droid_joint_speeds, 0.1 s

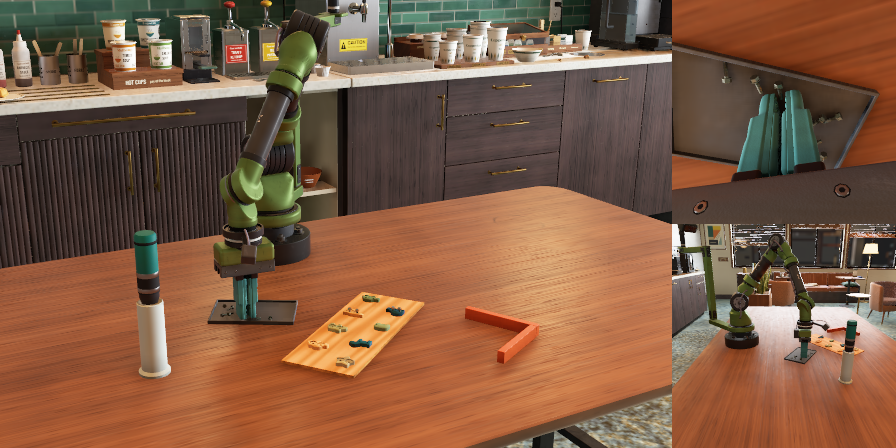R joints 38 32 -43 124 -131 -43 -47, 88 -330 15, 0 0 -100, -76 -65 0, 6. Camera 664 -1599 605, -29 91 -30, 95 31 0

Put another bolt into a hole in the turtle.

[0.00, 0.00, 0.00, 0.00, 0.00, 0.00, 0.00, 1.00]
